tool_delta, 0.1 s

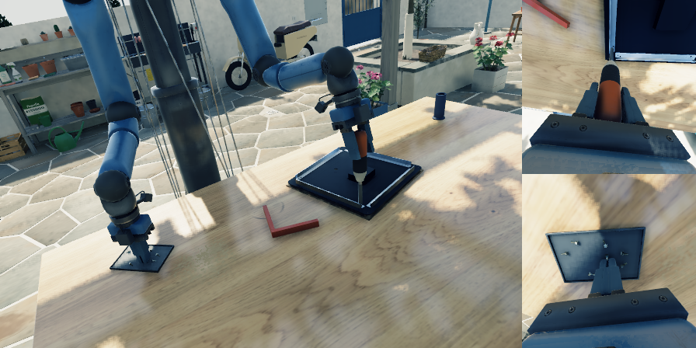R -409 563 647, 0 100 -1, 99 0 -10, 3. L 193 391 740, 17 95 -26, 84 -1 54, 39. Base. Camera 1342, -8 49 87, 99 16 0

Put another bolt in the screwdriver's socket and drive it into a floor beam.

R502500505500501500502 L502500504500501500490 B500500500
